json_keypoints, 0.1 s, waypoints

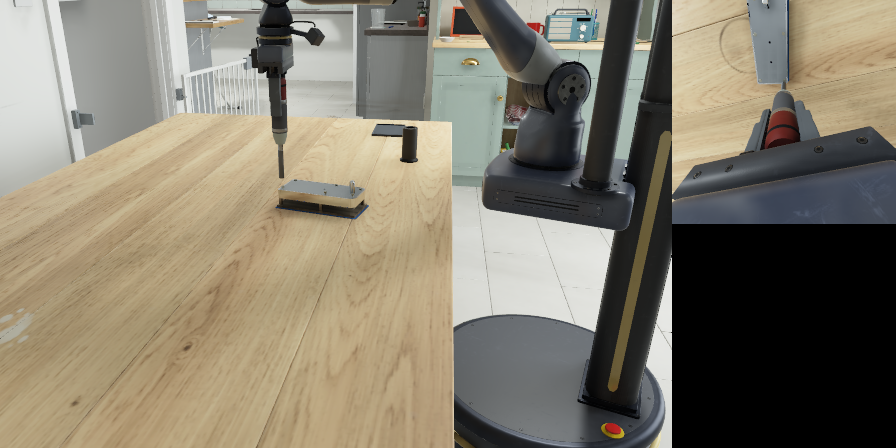R 515 415 207, 0 0 -100, -37 93 -1, 31. Base. Camera -123 1369 429, 44 -82 -38, -88 -47 0
{"arm": {"points": [514.8, 415.1, 327.1, 524.5, 390.7, 207.2, 505.8, 438.4, 207.0]}, "base": [0.0, 0.0, 0.000]}

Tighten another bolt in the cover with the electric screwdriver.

{"arm": {"points": [514.2, 416.4, 320.9, 517.1, 406.0, 200.9, 509.6, 424.6, 200.8]}, "base": [0.2, 0.0, 0.000]}
